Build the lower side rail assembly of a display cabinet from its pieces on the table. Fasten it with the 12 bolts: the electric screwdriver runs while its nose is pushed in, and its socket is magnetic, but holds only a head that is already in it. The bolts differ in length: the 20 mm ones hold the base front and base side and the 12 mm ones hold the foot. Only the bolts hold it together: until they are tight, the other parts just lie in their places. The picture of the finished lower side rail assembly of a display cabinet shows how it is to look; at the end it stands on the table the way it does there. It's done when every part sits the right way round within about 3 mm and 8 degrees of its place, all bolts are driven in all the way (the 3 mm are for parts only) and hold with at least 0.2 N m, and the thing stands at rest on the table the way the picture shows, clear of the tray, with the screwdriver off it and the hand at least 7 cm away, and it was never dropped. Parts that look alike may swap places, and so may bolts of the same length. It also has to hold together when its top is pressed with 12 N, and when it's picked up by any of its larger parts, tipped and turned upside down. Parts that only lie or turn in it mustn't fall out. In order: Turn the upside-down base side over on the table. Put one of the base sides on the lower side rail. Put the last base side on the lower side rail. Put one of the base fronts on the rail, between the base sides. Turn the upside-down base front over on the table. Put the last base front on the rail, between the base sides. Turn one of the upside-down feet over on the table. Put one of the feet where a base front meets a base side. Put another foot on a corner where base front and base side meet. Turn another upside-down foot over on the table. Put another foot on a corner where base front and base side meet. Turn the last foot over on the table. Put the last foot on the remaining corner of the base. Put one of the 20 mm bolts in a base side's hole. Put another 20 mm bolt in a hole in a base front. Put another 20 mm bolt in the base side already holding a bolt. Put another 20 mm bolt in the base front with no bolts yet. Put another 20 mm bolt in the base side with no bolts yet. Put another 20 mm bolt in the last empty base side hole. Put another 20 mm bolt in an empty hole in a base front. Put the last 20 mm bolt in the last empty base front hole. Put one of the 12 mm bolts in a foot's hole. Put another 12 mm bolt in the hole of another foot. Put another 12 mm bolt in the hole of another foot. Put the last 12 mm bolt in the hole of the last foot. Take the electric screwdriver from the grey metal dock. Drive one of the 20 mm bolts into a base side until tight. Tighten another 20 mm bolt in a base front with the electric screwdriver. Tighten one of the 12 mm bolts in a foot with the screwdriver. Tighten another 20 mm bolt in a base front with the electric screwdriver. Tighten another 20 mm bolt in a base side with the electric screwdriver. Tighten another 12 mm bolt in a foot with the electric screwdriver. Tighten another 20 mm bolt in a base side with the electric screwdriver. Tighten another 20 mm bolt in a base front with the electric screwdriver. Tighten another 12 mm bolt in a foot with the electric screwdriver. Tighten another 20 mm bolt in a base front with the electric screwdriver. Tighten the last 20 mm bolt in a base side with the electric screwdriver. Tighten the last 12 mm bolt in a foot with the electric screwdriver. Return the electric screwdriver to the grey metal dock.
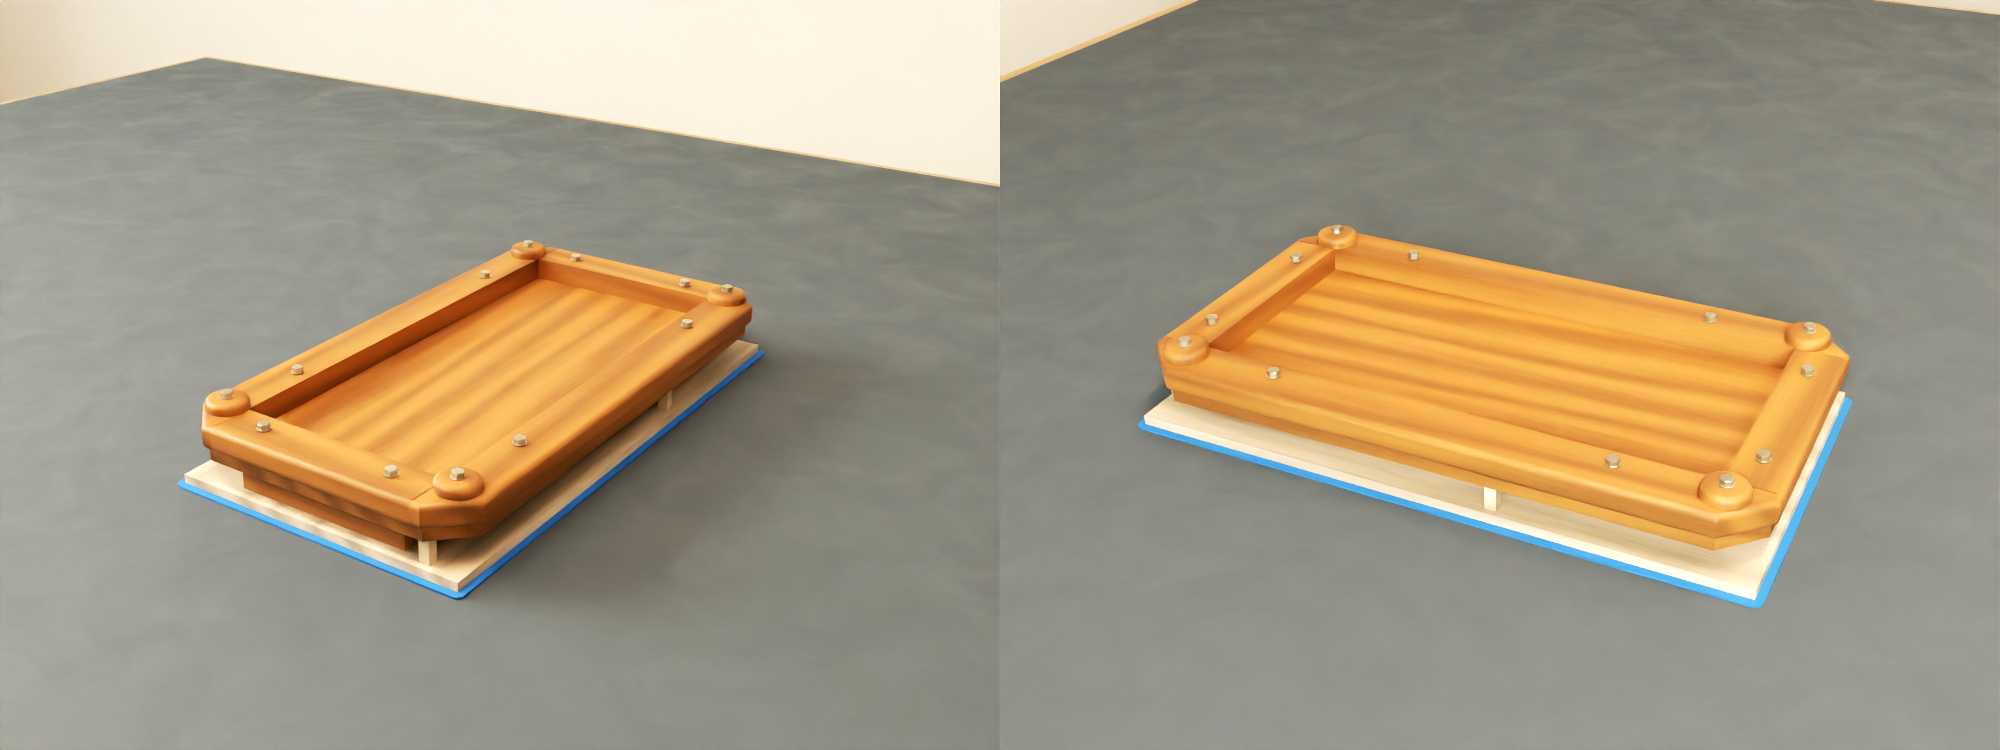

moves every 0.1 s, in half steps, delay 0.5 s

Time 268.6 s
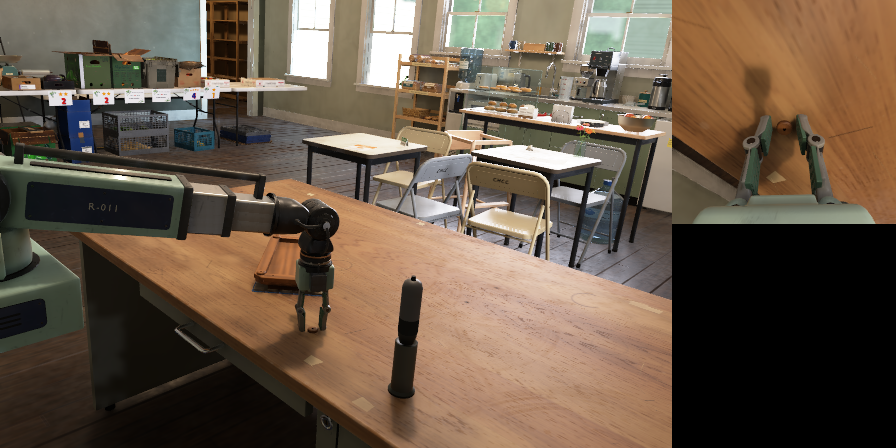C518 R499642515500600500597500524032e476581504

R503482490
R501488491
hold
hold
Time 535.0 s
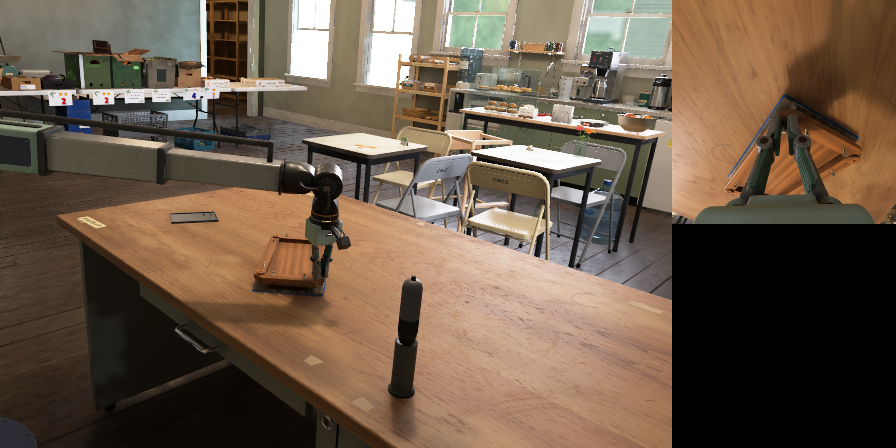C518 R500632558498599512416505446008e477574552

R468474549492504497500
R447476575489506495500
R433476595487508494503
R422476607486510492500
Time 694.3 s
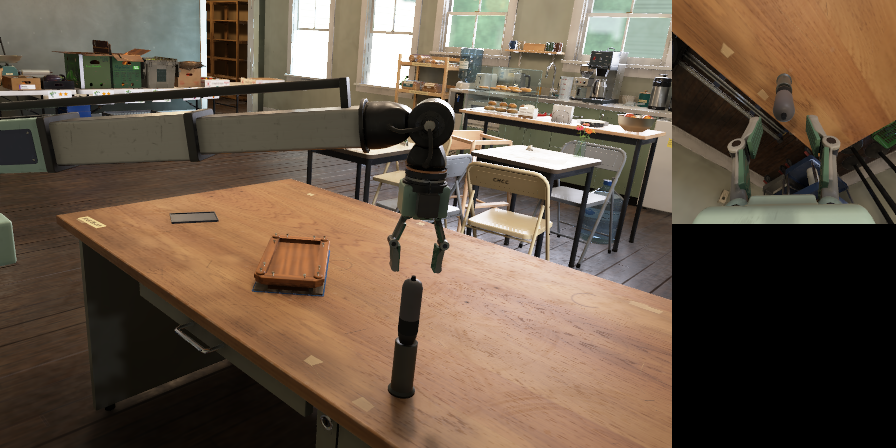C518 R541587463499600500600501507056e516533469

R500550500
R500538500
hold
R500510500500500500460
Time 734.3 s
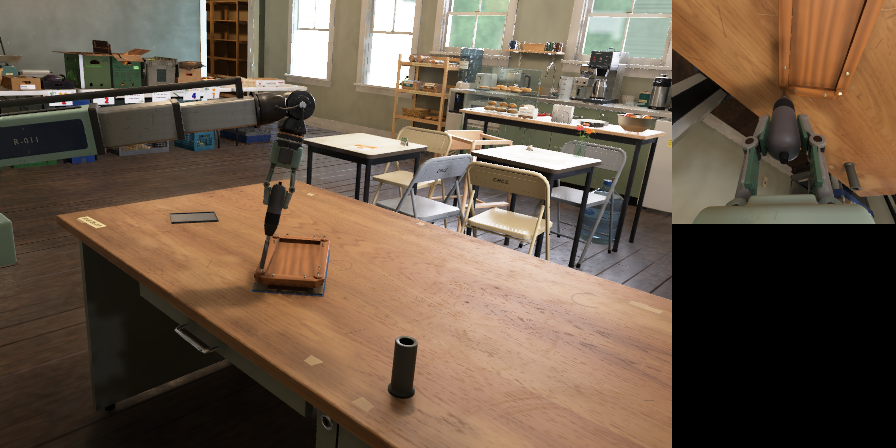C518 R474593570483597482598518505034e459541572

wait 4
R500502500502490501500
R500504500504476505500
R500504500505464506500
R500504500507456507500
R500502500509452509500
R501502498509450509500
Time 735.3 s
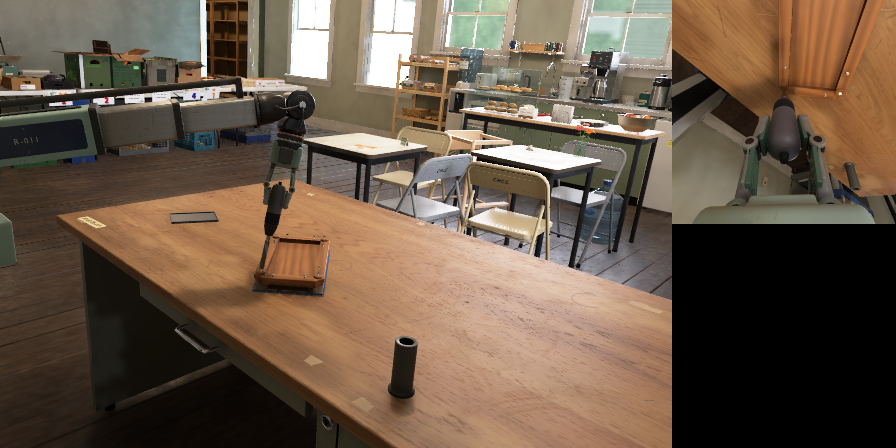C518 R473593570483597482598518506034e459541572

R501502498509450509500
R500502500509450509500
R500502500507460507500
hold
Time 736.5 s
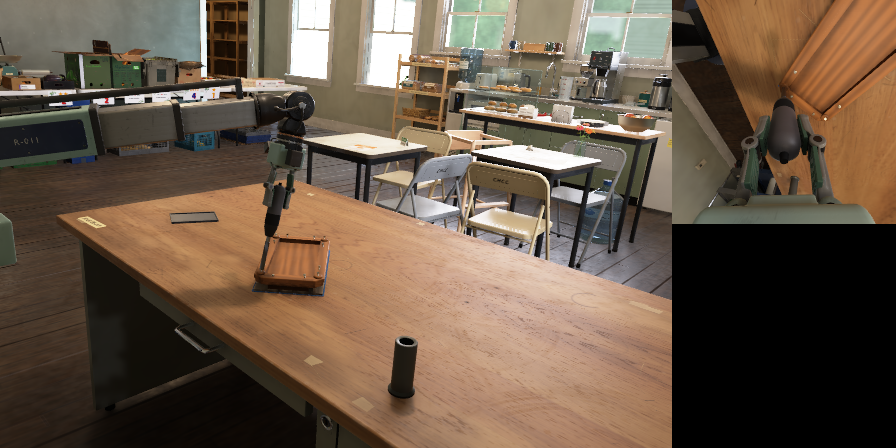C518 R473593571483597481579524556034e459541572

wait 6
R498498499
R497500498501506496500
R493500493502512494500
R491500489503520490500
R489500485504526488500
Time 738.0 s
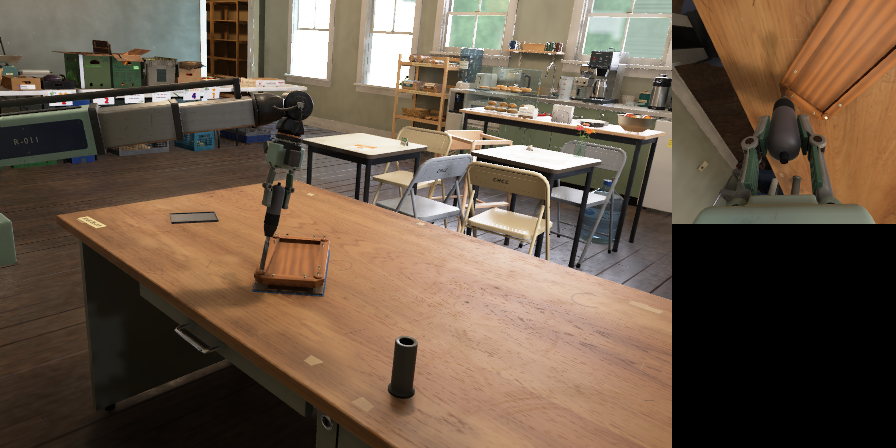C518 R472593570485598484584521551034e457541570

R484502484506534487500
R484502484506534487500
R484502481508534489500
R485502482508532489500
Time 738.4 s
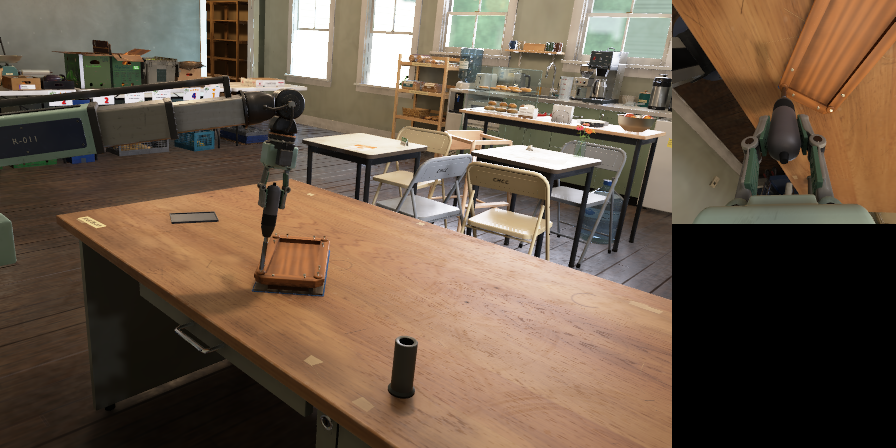C518 R470592567490599489591514538034e452540565

R487502484509528491500
R489502487506522492500
R493502493503514495500
hold
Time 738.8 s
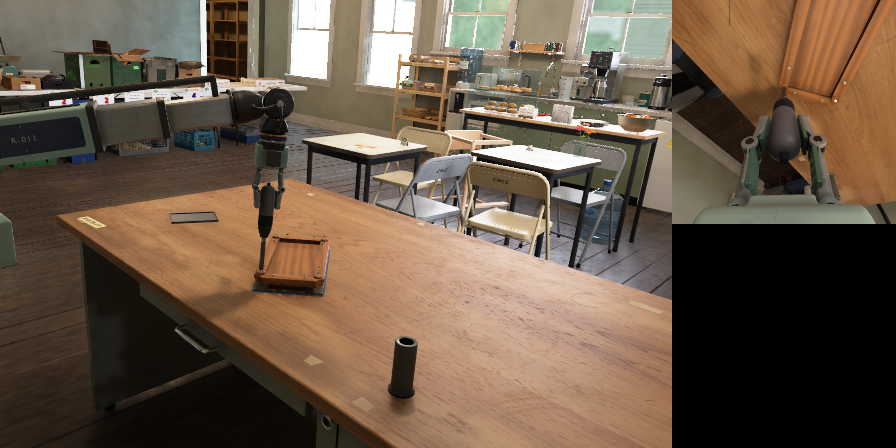C518 R468592564495600495598506521034e446539559

hold
hold
hold
hold
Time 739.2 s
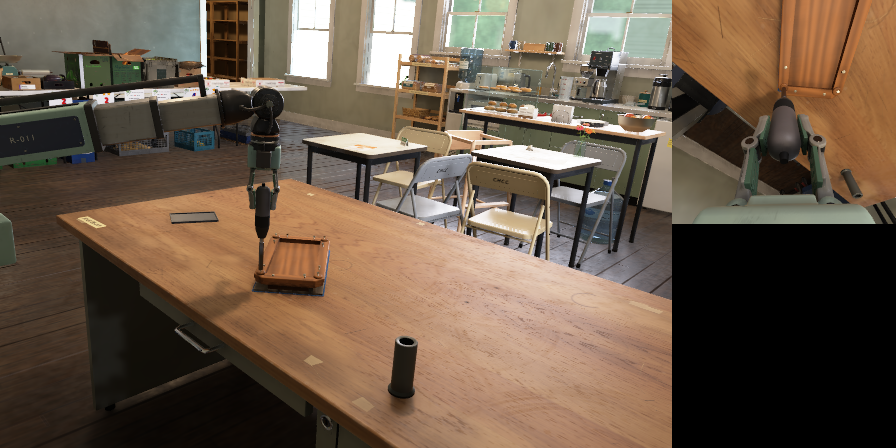C518 R466592562499600500600501508034e442539555

hold
R501502498
hold
hold
R500502500
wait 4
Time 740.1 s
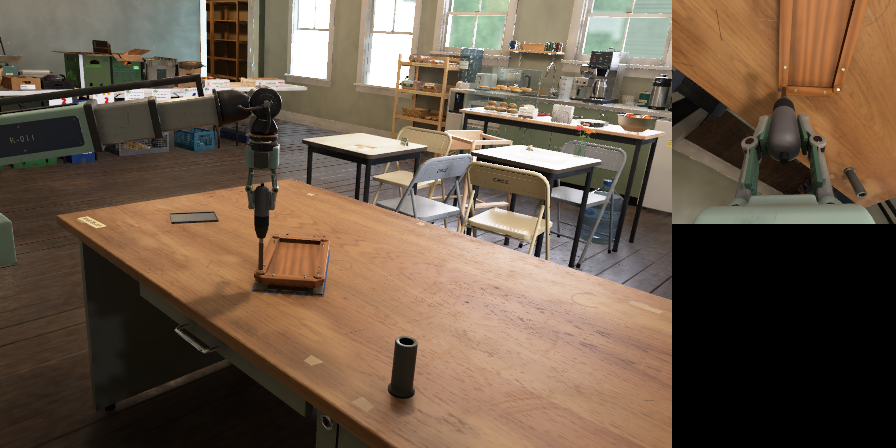C518 R466592562500600500600500507034e441539555

hold
hold
hold
hold
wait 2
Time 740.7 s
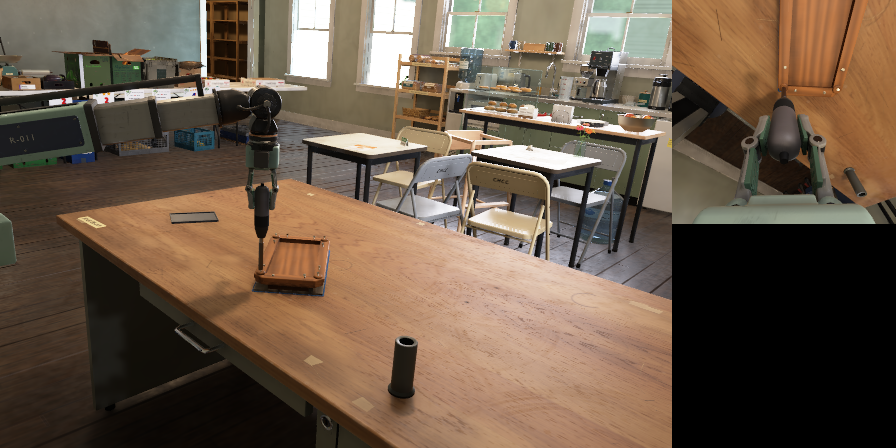C518 R466592562500600500600500507034e441539555

R500500500
hold
hold
hold
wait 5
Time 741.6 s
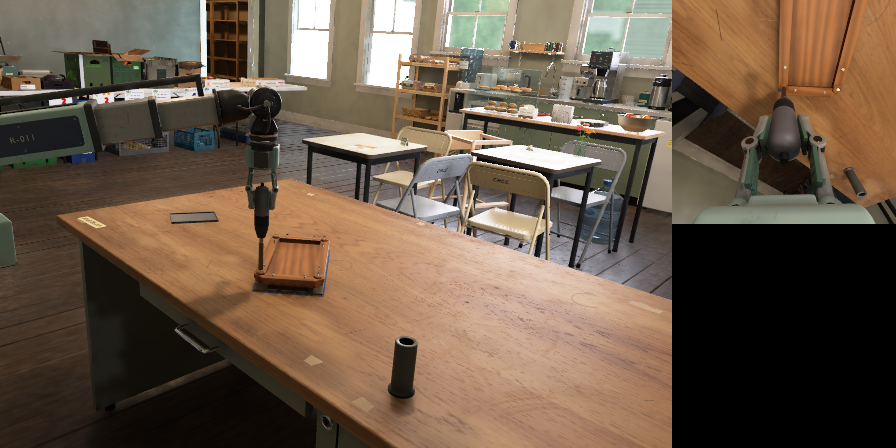C518 R466592562500600500600500507034e441539555

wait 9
R501502498
R500508500
R500510500
R500512500
R500510500
R500512500
hold
R500512500
R500512500
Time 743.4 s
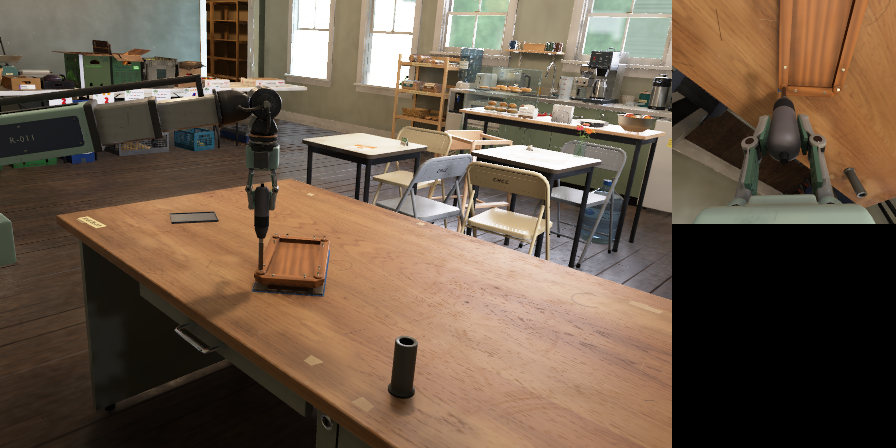C518 R466592562500600500600500507034e441539555

hold
R501514498
hold
hold
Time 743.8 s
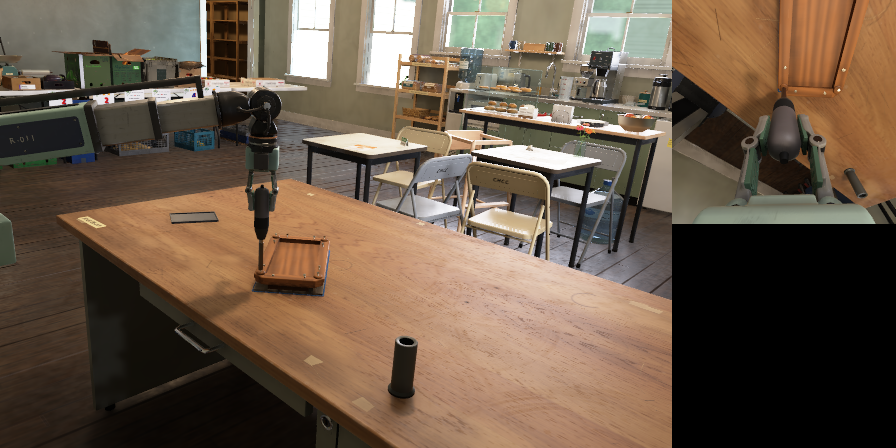C518 R466593562500600500600500507034e441540555

R502514501
hold
R502514501
hold
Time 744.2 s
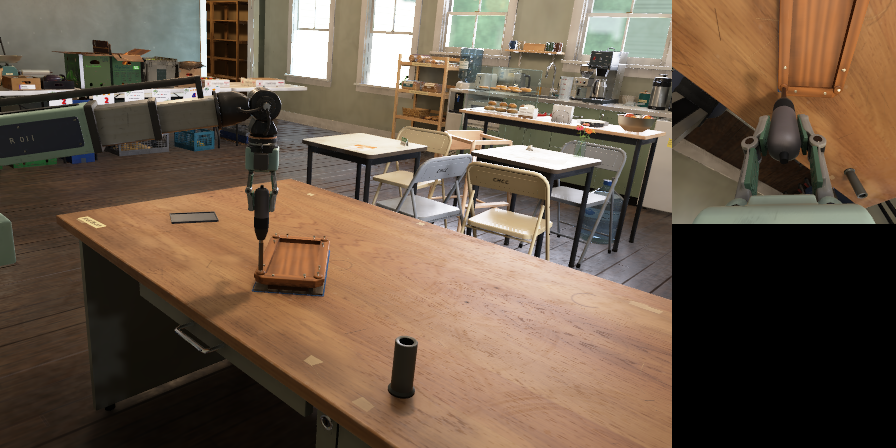C518 R466593562500600500600500507034e441540555

R500514500
hold
R500514500
hold
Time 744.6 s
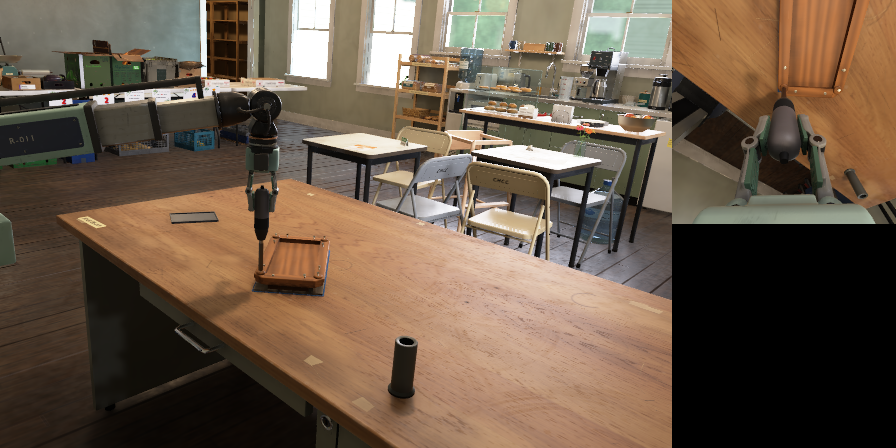C518 R466593562500600500600500507034e442540555

R501516498
hold
hold
R502514501
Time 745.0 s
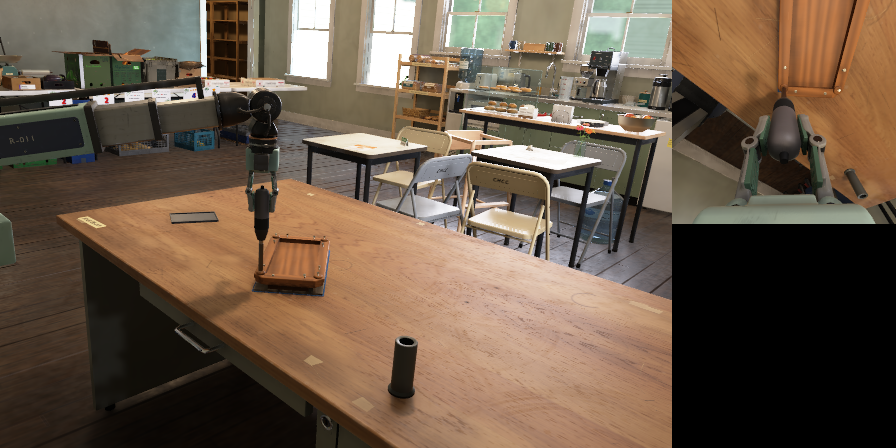C518 R466593562500600500600500507034e441540555

hold
hold
R500514500
hold
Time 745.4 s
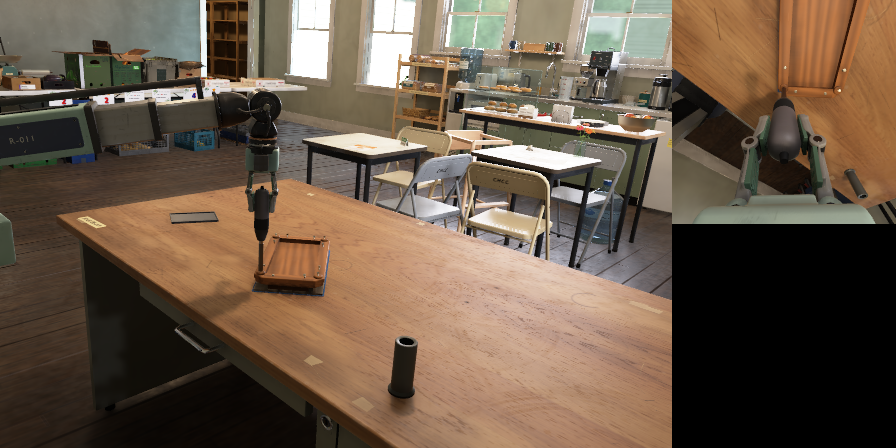C518 R466593562500600500600500507034e441540555

hold
R501514498
hold
R501516498
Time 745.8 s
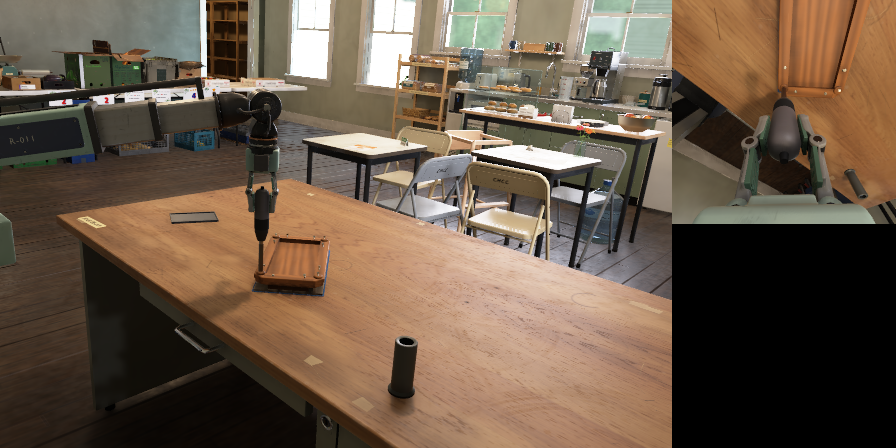C518 R466594562500600500600500507034e442541555

hold
hold
hold
hold
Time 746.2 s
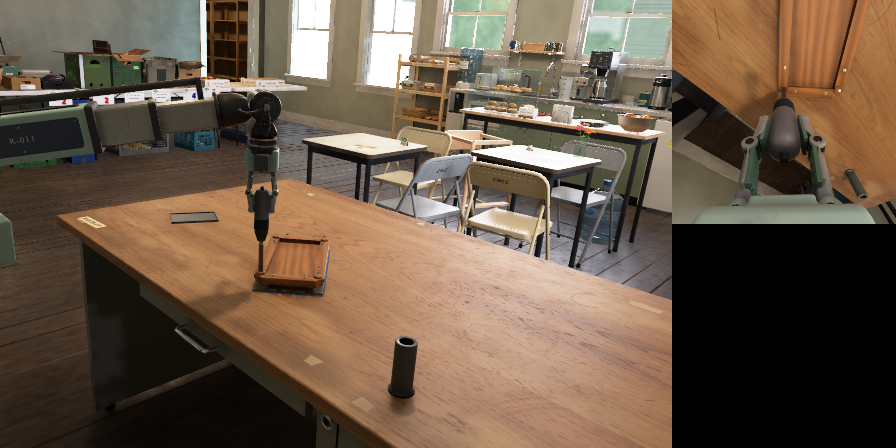C518 R466594562500600500600500507034e441541555

hold
hold
hold
hold
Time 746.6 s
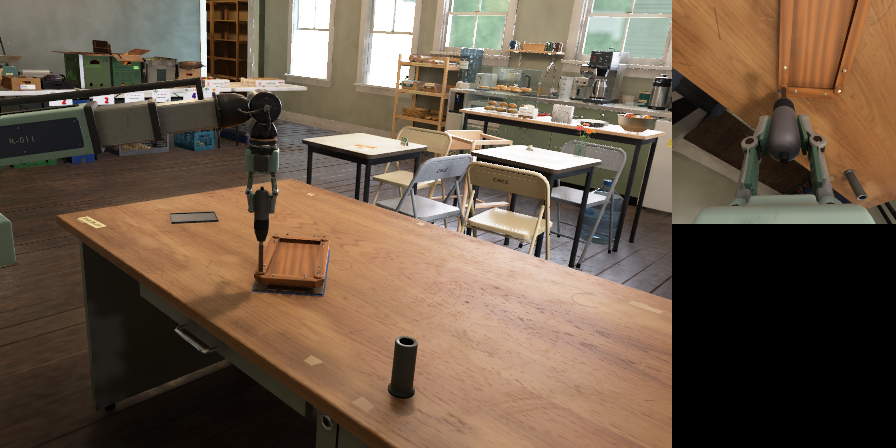C518 R466594562500600500600500507034e441541555

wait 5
R502514501
R502512501
R501506498
R501496498
R501488498
R500478500
R500476500
R500470500
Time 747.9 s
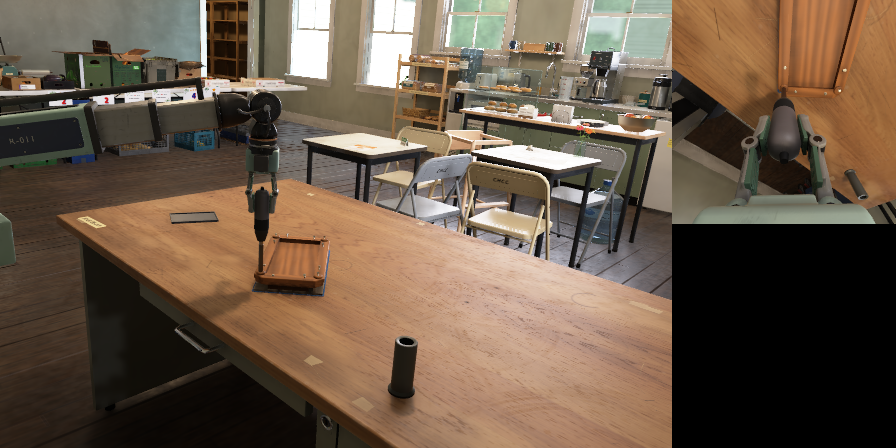C518 R466594562500600500600500507034e442541555

R499470502
R501472506
R501476520
R502480543
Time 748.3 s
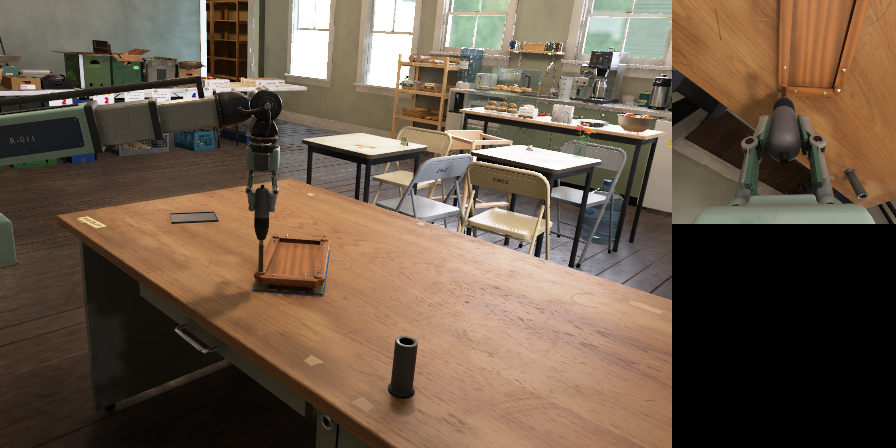C518 R466592562499600500600501507034e442539555

R502484573
R503484600
R505484618
R505486628
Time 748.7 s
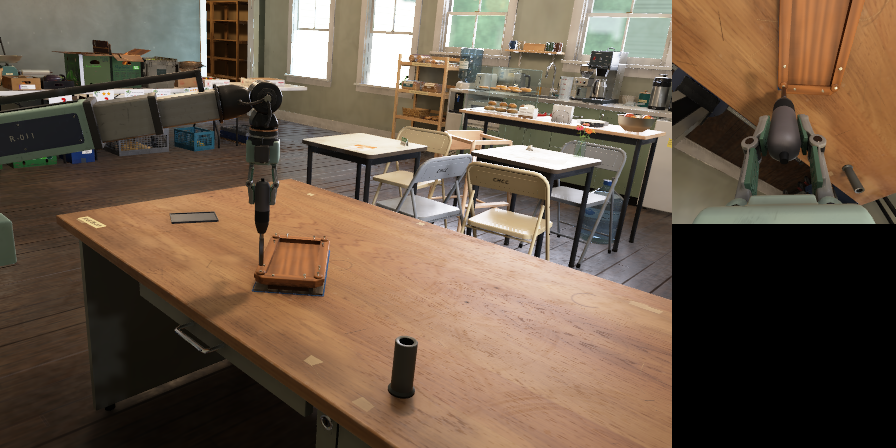C518 R466588562500600500600500507034e442535556

R505486631
R504488633
R504488633
R505488631
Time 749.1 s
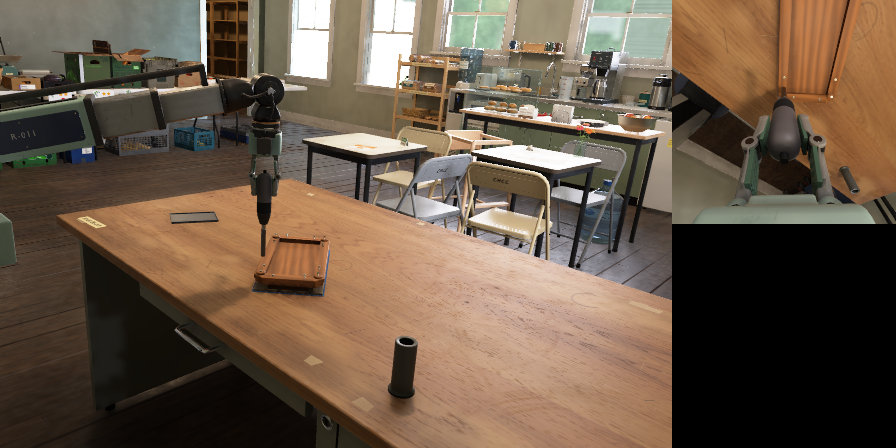C518 R467585574500600499600500507034e443533568

R505490614
R506490592
R503494561
hold
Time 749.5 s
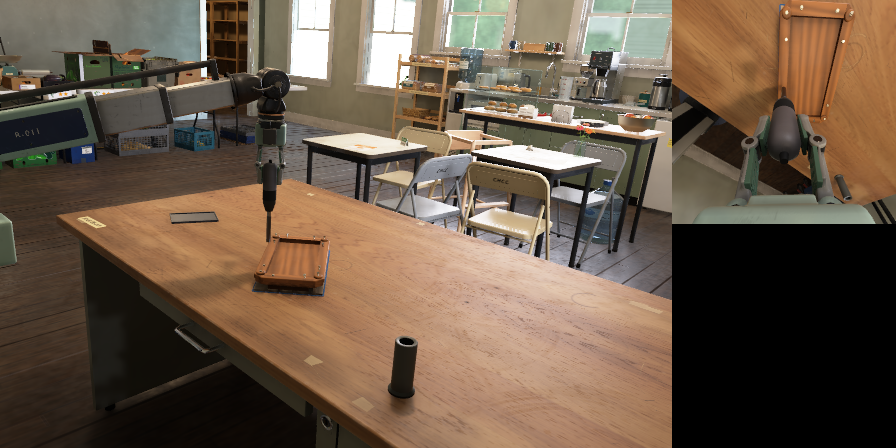C518 R467583595500600499600500507034e445531586

hold
hold
hold
hold
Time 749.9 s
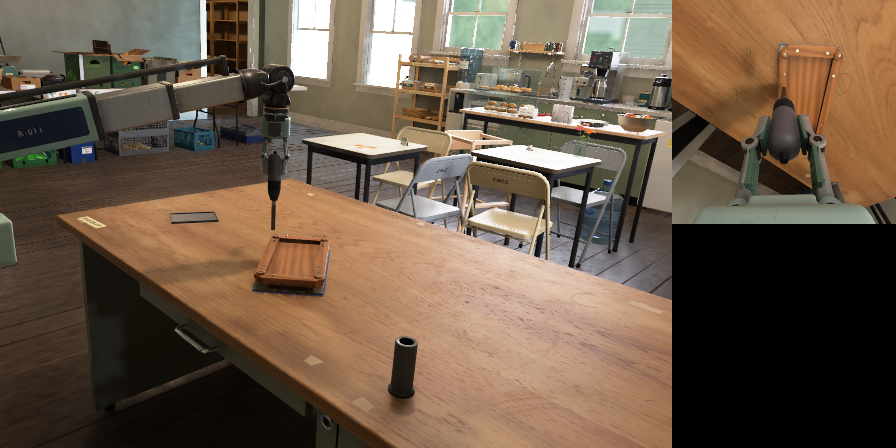C518 R468582614500600499600500507034e446530601

hold
hold
hold
hold
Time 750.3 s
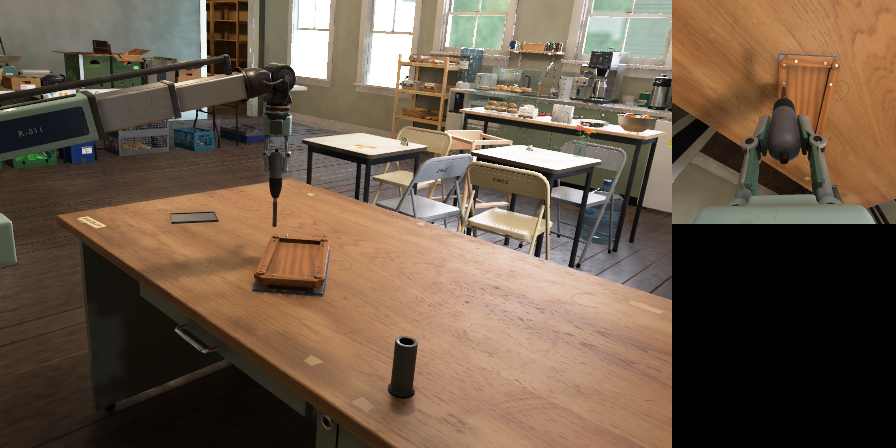C518 R468582615500600500600500507034e446530602

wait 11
R500500500
R499506502
R500522503
R499536504
R499544504
R499542504
R500532503
R499522502
R500514500
R500508500
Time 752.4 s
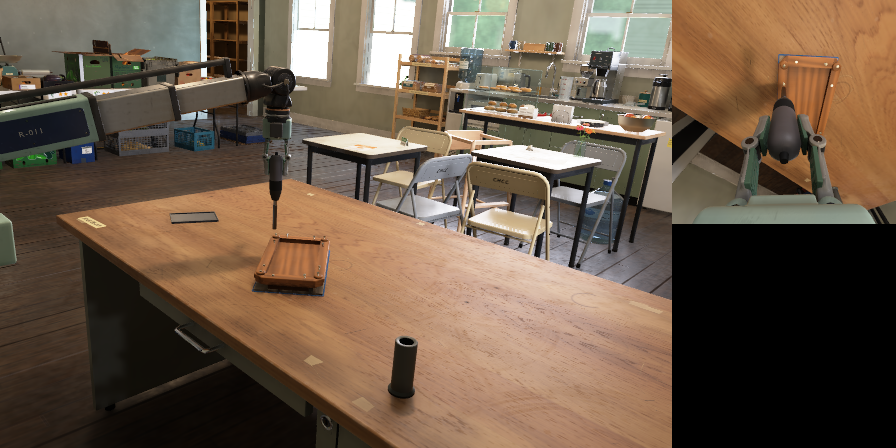C518 R468587616500600500600500507034e446534603

R500506500
hold
hold
R499504502
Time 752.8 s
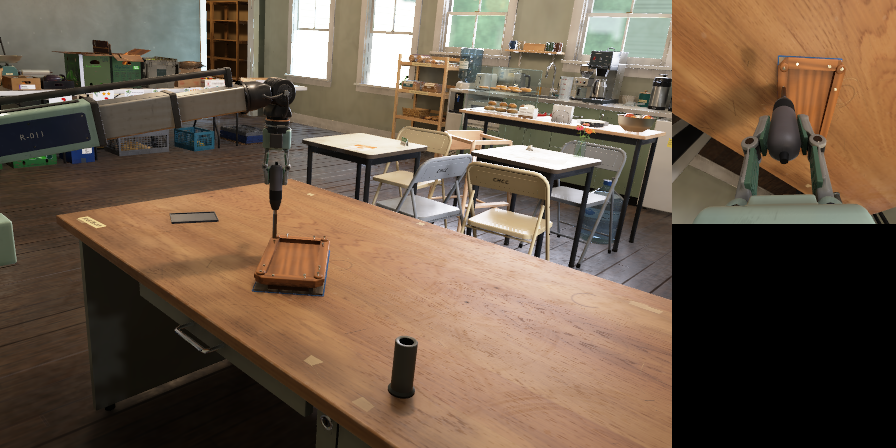C518 R468591616500600500600500507034e446538603

hold
hold
hold
hold
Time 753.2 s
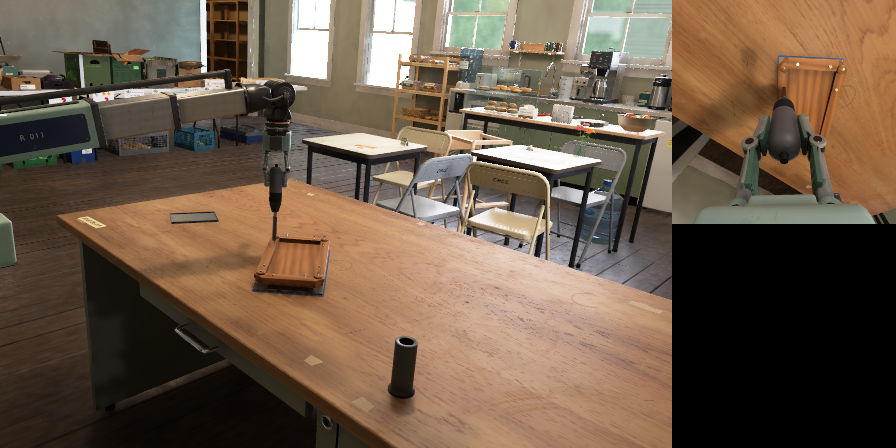C518 R468592616500600499600500507034e446539603

hold
hold
hold
hold
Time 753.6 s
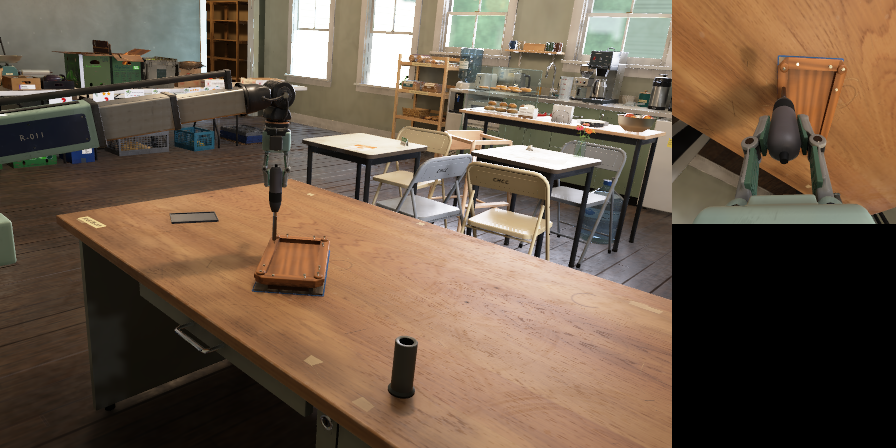C518 R468592616500600499600500507034e446539603

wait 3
R500508500
R500512500
R500514500
hold
R499512502
R500512500
R500512500
R500514500
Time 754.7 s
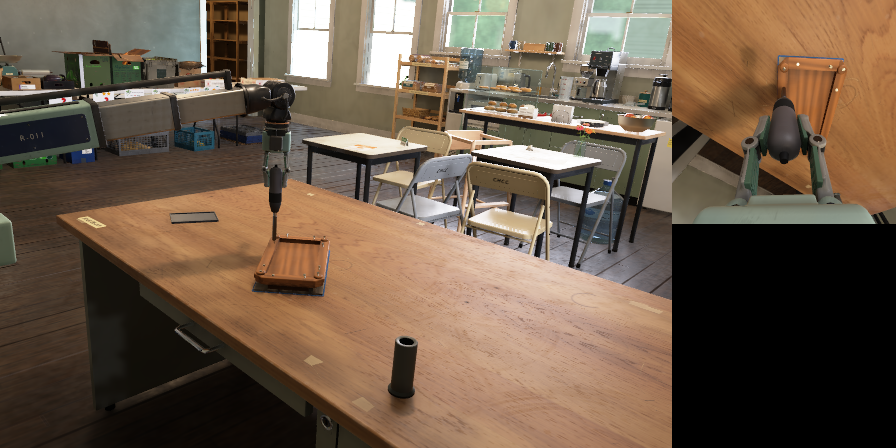C518 R468592616500600499600500507034e446539603

hold
R500514500
hold
R502516501
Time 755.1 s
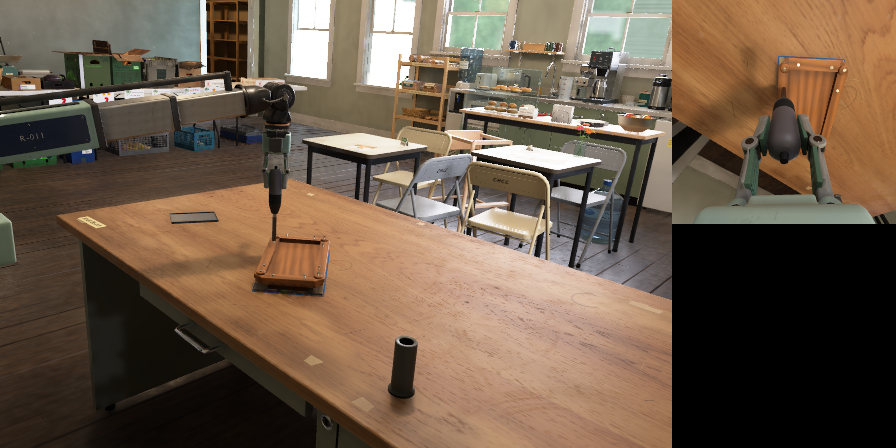C518 R468593616500600500600500507034e446540603

hold
R502516501
hold
R500516500
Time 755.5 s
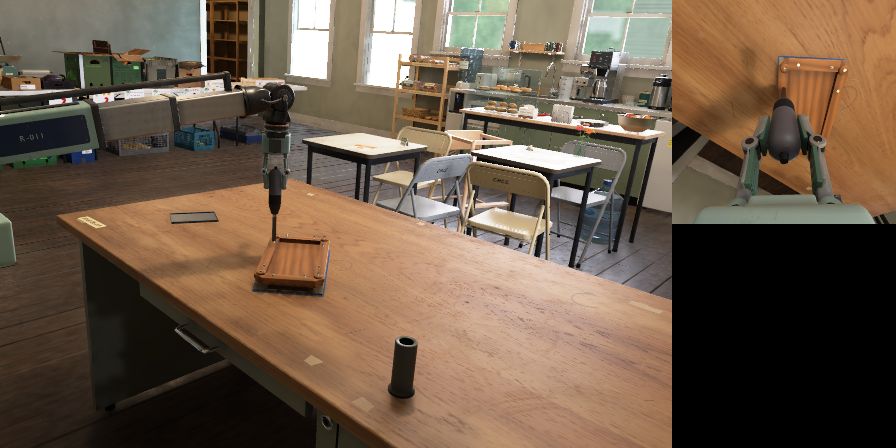C518 R468594616500600500600500507034e446540603

hold
R500518500
hold
hold
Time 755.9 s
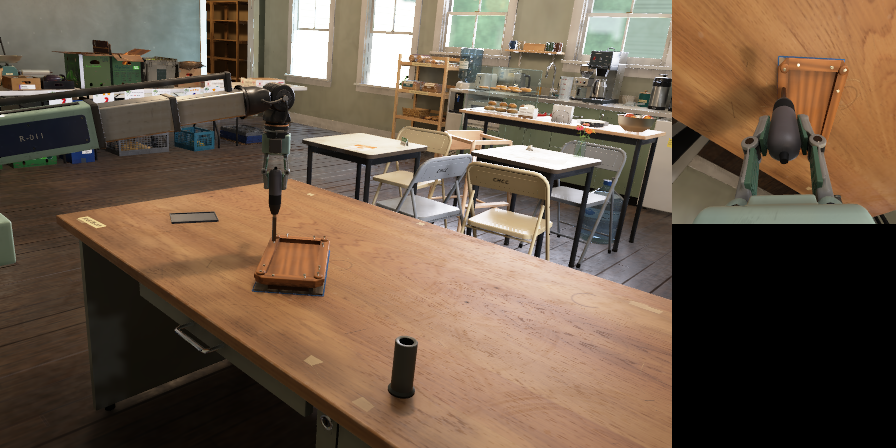C518 R468594616500600500600500507034e446540603

hold
hold
hold
hold
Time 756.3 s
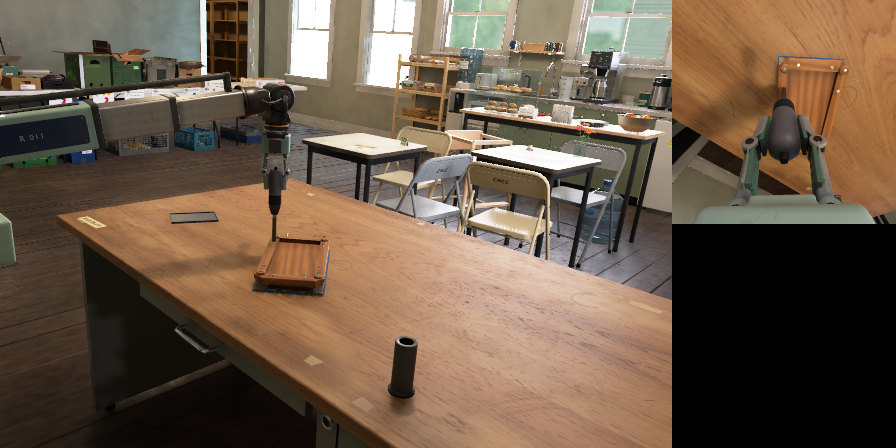C518 R468594616500600500600500507034e446541603

R502518501
hold
hold
hold
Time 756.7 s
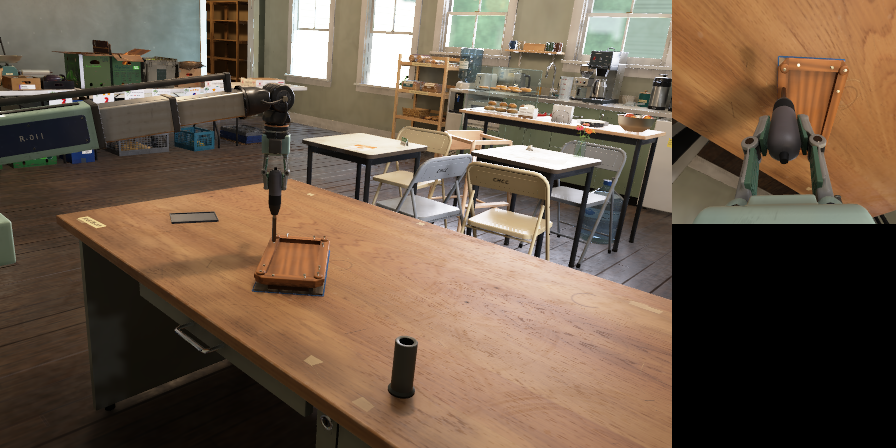C518 R468594616500600500600500507034e446541603

hold
hold
hold
R500518500
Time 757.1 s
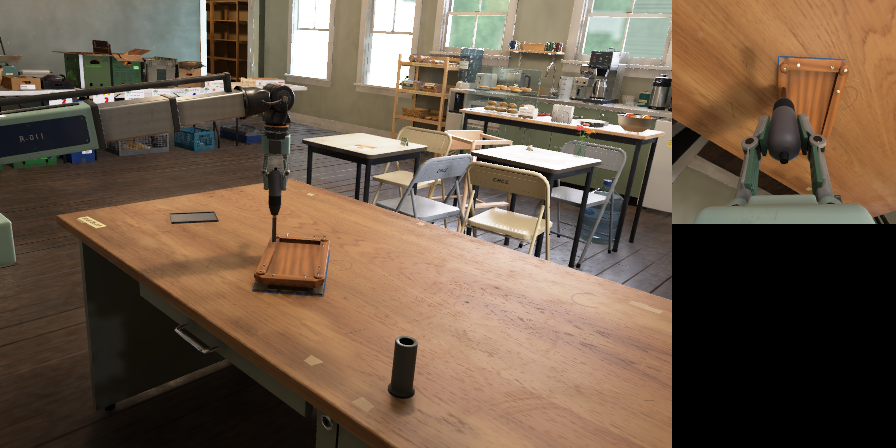C518 R468594616500600500600500507034e446541603

hold
hold
hold
hold
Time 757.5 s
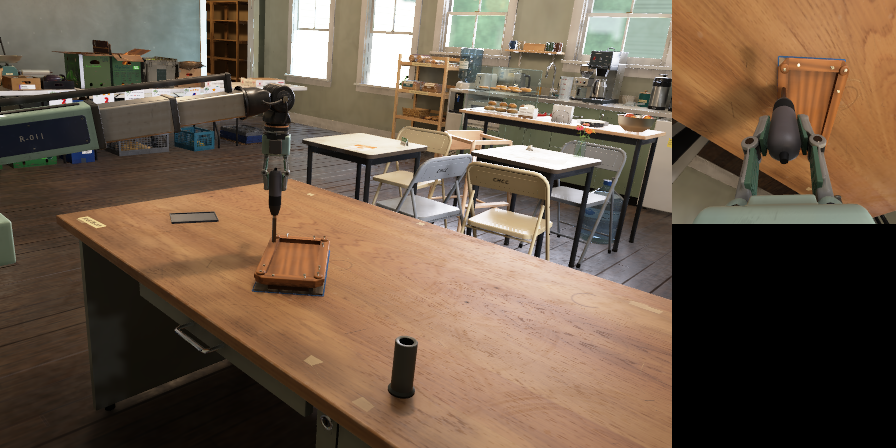C518 R468594616500600500600500507034e446541603

hold
hold
R502518501
hold
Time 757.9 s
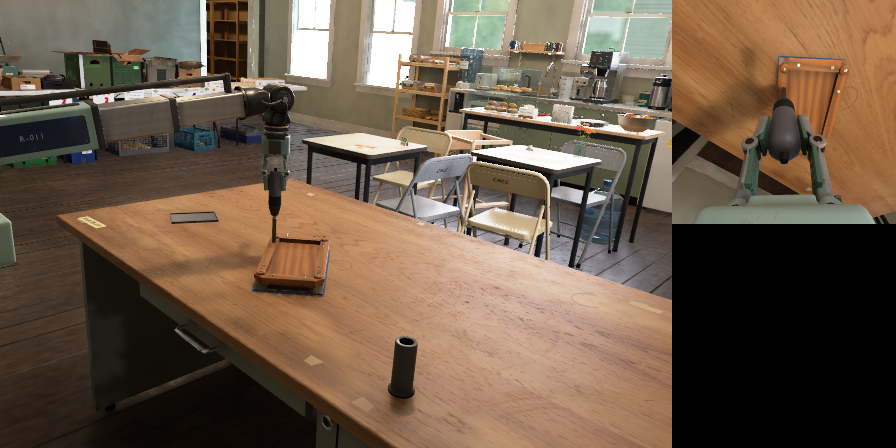C518 R468595616500600500600500507034e446541603

hold
hold
hold
hold
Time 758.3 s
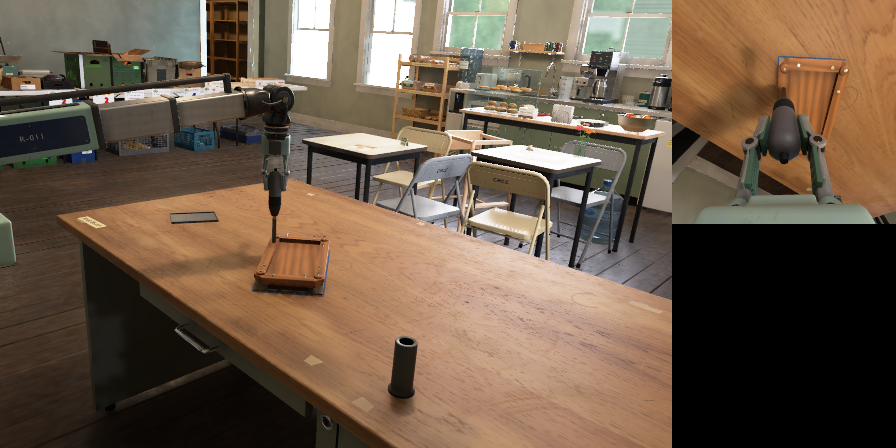C518 R468595616500600500600500507034e446541603

hold
hold
R500518500
hold
